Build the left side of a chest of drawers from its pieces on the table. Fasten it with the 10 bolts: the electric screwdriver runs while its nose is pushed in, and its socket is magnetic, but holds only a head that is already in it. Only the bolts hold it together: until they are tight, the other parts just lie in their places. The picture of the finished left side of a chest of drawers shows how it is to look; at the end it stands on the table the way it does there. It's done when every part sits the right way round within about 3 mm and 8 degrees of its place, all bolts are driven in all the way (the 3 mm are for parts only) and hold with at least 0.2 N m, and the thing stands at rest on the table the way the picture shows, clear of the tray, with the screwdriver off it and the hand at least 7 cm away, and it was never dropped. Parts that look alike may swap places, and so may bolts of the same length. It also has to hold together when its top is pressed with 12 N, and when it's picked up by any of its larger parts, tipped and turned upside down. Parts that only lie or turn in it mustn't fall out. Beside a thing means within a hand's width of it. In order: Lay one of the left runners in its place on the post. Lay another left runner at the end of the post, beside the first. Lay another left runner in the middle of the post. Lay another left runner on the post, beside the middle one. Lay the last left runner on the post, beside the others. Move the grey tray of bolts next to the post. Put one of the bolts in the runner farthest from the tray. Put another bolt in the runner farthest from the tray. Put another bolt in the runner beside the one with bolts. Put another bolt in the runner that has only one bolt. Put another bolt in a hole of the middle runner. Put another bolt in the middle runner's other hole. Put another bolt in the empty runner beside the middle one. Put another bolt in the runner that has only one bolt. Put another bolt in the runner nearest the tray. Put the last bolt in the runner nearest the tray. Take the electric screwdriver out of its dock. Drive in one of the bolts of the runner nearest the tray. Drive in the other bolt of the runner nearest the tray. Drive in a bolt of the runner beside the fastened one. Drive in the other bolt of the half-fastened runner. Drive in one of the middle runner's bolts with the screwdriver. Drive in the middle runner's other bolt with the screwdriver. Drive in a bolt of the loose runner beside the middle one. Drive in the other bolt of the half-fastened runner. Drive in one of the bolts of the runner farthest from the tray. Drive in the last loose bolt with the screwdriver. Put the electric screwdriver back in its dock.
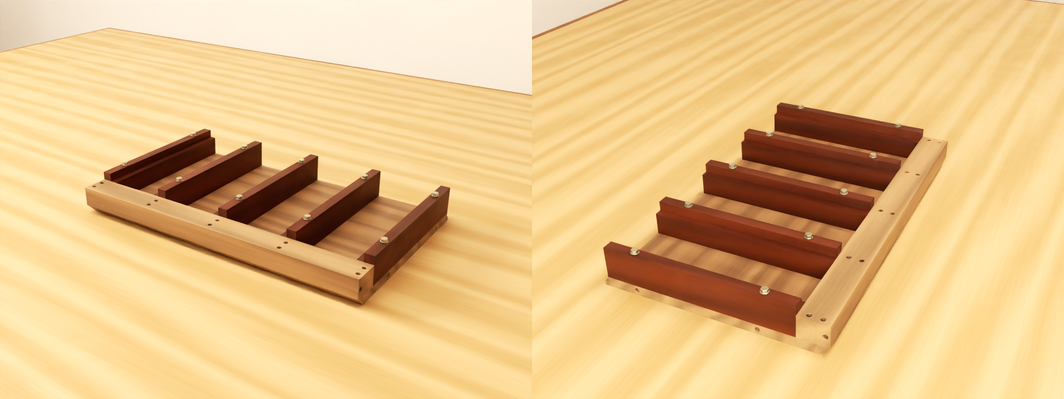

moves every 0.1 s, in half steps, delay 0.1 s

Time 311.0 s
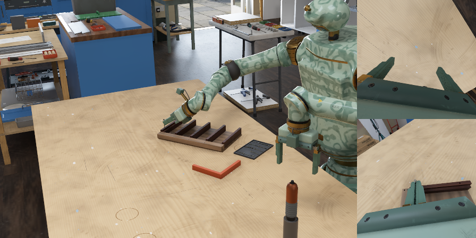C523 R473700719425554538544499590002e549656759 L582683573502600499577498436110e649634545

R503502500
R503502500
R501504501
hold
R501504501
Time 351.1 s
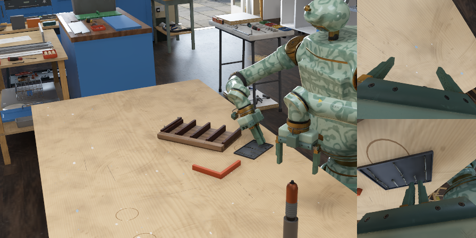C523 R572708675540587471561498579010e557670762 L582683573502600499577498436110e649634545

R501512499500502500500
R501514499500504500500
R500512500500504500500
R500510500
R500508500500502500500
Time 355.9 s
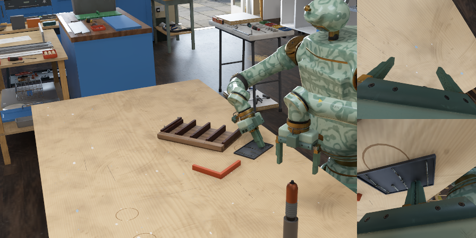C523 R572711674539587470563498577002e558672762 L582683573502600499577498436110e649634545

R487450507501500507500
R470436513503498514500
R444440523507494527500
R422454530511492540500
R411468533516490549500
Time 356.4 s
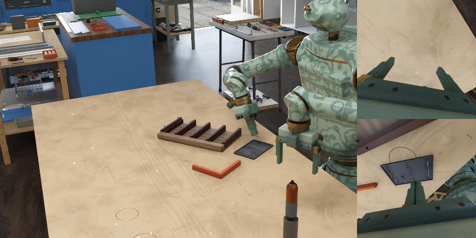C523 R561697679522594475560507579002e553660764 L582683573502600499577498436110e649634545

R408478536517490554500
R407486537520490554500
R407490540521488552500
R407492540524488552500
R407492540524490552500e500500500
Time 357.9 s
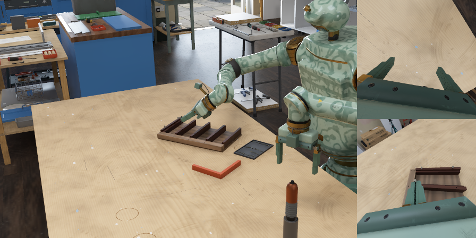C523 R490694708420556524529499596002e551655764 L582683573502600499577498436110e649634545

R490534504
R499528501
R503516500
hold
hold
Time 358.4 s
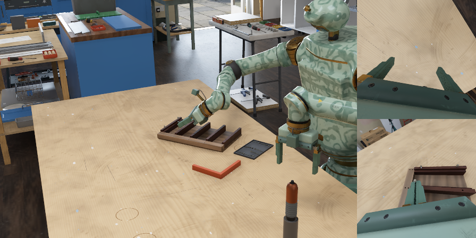C523 R489699709420555524528499596002e552657764 L582683573502600499577498436110e649635545

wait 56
R501500501
R501504504
hold
R501504501
hold
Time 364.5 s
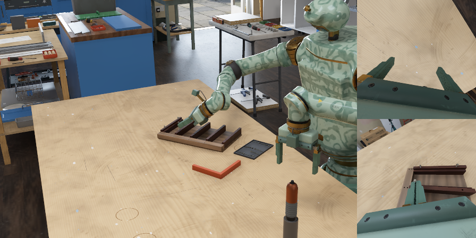C523 R489700709420555524528499596002e552658765 L582683573502600499577498436110e649635545

R500504500
R501504501
R503504500
hold
R500502500
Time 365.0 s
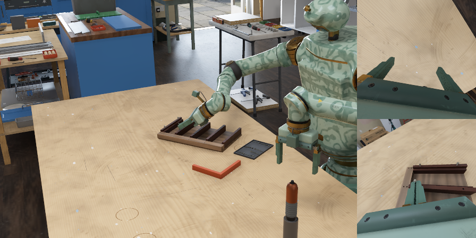C523 R489702709420555524528499596002e552658764 L582683573502600499577498436110e649635545

R500504500
R501504501
R501504501
R500504500
R500504500
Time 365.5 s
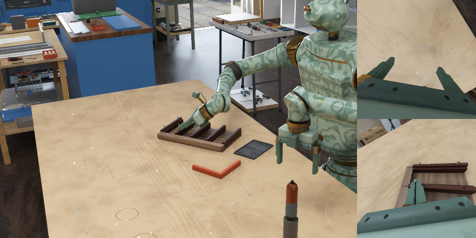C523 R489703709420555524528499596002e552659764 L582683573502600499577498436110e649635545

hold
hold
hold
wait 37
R501498501501500501514
R501498501501500501508
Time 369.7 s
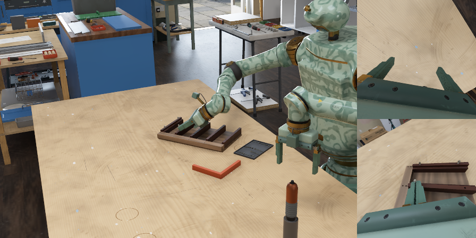C523 R489703709420555524528499596015e552659764 L582683573502600499577498436110e649635545

hold
hold
R501494499
R501482499
R510470493497500500500
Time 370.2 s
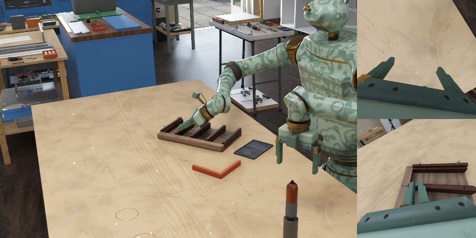C523 R489702709420555524528498596010e552658764 L582683573502600499577498436110e649635545

R531464483496500496500
R552470470489502486500e494490494
R569482456479502473500
R579494449472504463500
R582502449467506456500
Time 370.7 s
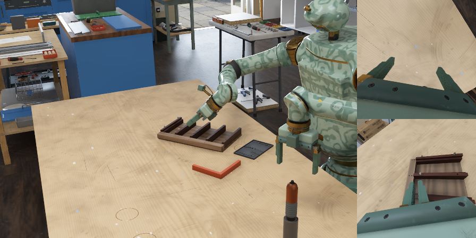C523 R504696700431571516530508595010e551657763 L582683573502600499577498436110e649634545

R580506450467508453500
R582506449469510452500
R583508450470510451500
R583508450472510449500
R586506450473510448500
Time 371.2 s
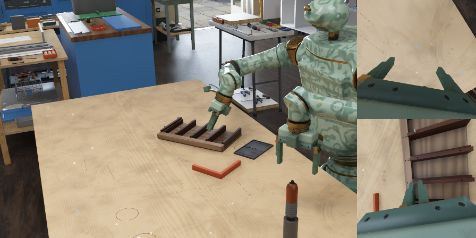C523 R525697687468595496544518588010e550656760 L582683573502600499577498436110e649634545

R586504450474512446500
R586504450477512446500
R586506450479512445500
R586508450481512445500
R586512450484510445500
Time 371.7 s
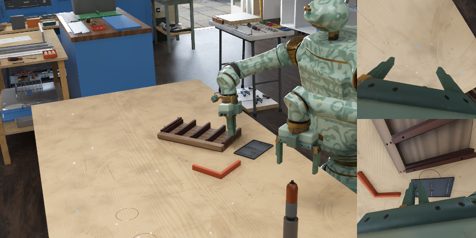C523 R547698674514597478560510579010e550659756 L582683573502600499577498436110e649634545

R583518450484508451500
R572530456490506465500
R556538466494504477500
R532536481
R511528494
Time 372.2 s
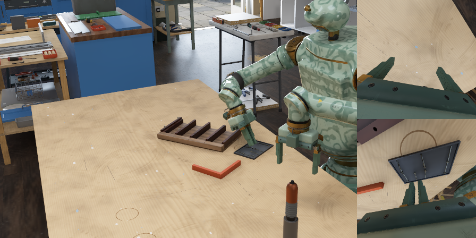C523 R563706664538587469565498576010e553669751 L582683573502600499577498436110e649634545

hold
hold
hold
hold
R501500501
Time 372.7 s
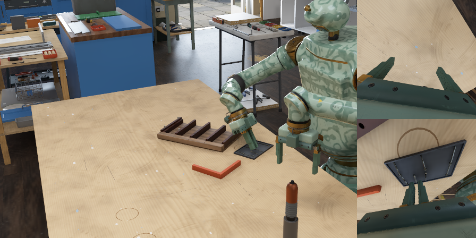C523 R563707663538587469565498576010e554670751 L582683573502600499577498436110e649634545

hold
hold
hold
hold
hold
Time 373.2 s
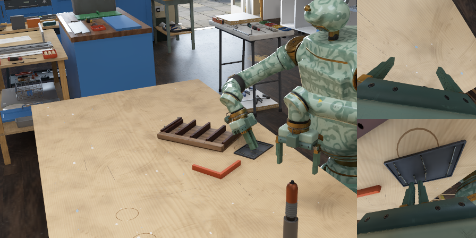C523 R563708664538587469565498576010e554670751 L582683573502600499577498436110e649634545

hold
hold
hold
hold
hold
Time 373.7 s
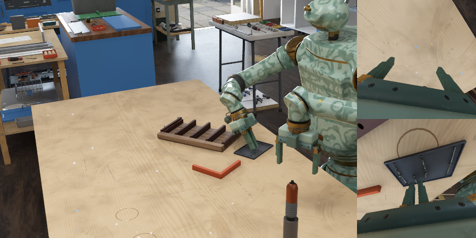C523 R563708664538587469565498576010e554670751 L582683573502600499577498436110e649634545

hold
hold
hold
hold
R501504499500502500500
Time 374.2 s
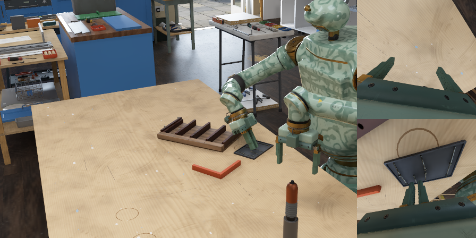C523 R563708663538587469565498576010e554670751 L582683573502600499577498436110e649634545

R501512499
R501516499500504500500
R501514499
R500510500500502500500
R500508500500502500500
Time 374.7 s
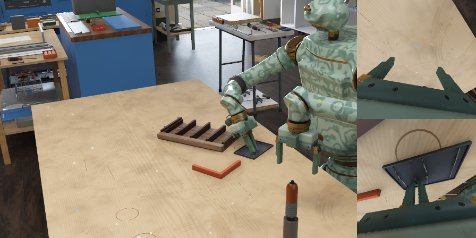C523 R563711663538587468567498574010e555672751 L582683573502600499577498436110e649634545

R500506500
R500504500500500500491
hold
hold
hold
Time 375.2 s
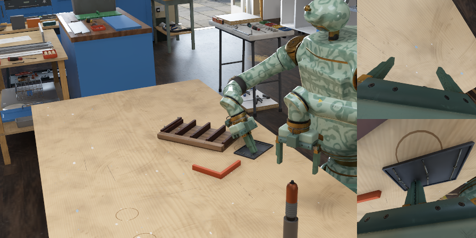C523 R563711663538587468567498574002e555672751 L582683573502600499577498436110e649634545

hold
hold
hold
hold
hold
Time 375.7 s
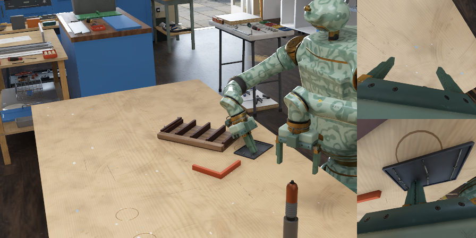C523 R563711663538587468567498574002e555672751 L582683573502600499577498436110e649634545

hold
hold
hold
hold
hold
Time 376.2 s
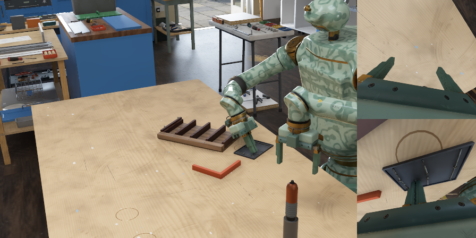C523 R563711663538587468567498574002e555672752 L582683573502600499577498436110e649634545

hold
hold
hold
hold
hold
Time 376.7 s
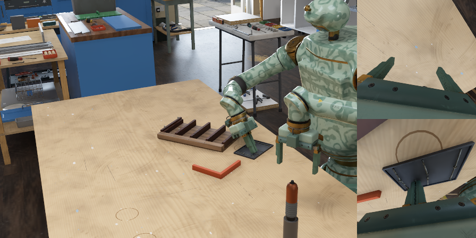C523 R563711663538587468567498574002e555672752 L582683573502600499577498436110e649634545

hold
hold
hold
hold
hold
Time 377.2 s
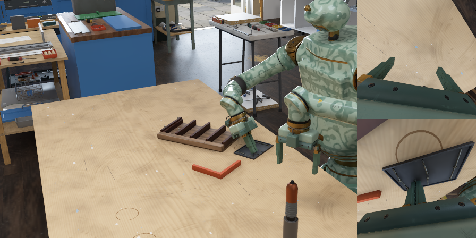C523 R563711663538587468567498574002e555672752 L582683573502600499577498436110e649634545

hold
hold
hold
hold
hold
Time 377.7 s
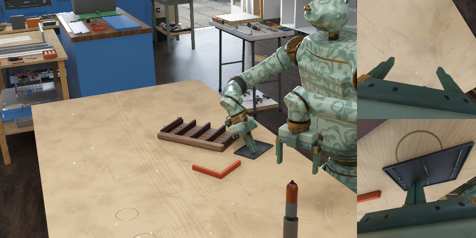C523 R563711663538587468567498574002e555672752 L582683573502600499577498436110e649634545

hold
hold
hold
hold
hold
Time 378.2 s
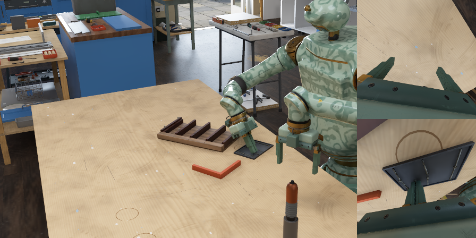C523 R563711663538587468567498574002e555672752 L582683573502600499577498436110e649634545

R501496501
R501482501
R494458509500500506500
R483438520500498511500
R468434538501494521500
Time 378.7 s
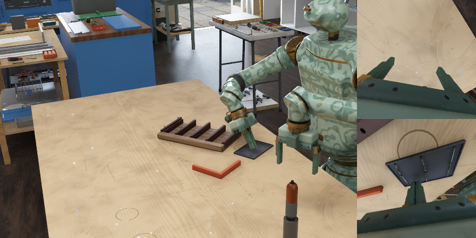C523 R561704665534588468567501574002e553667753 L582683573502600499577498436110e649634545

R452446557503490537500
R441462568507486549500
R437476572510484555500e506470548
R435484574513484555500
R432490577514484554500
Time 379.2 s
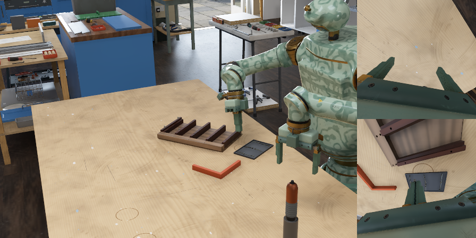C523 R547695683497597476552522582002e553657766 L582683573502600500577498436110e649634545

R432492577517484554500
R434492575520484554500
R434492575524484552500
R435492577527486552500
R435490577528488551500
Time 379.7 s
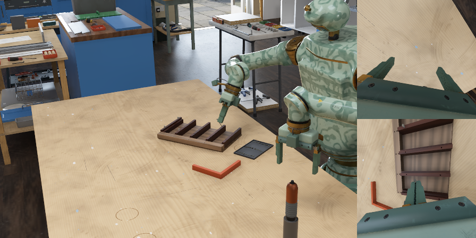C523 R529693703454588491527524593002e559654779 L582683573502600500577498436110e649634545

R435490577531488551500
R435490577533490549500
R437494578534490548500
R438498579530494541500
R441506577521496530500
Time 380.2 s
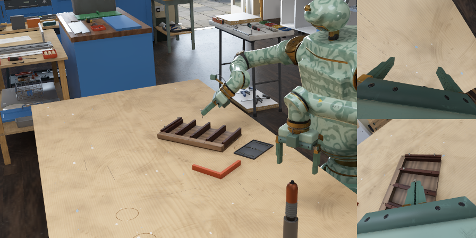C523 R511691724421561507512504599002e568653790 L582683573502600500577498436110e649634545

R452516562513498518500
R472528540
R487534518
R496532507
R499522501
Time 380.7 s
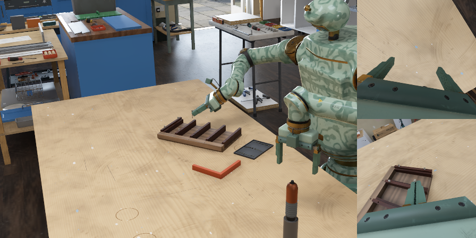C523 R504698733417554510511499599002e572652794 L582683573502600499577498436110e649634545

hold
hold
hold
hold
hold
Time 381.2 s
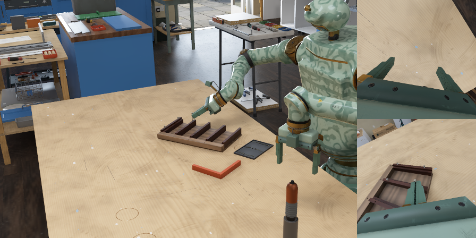C523 R504699733417555510511499599002e572653794 L582683573502600499577498436110e649634545

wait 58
R501500501
R500504500
R499504501
R499504501
R500504500
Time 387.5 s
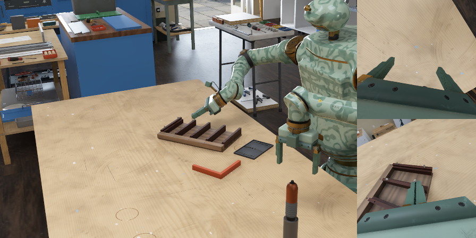C523 R504700733417555510511499599002e572653794 L582683573502600499577498436110e649634545

hold
R500502500
R501502501
R503504500
hold
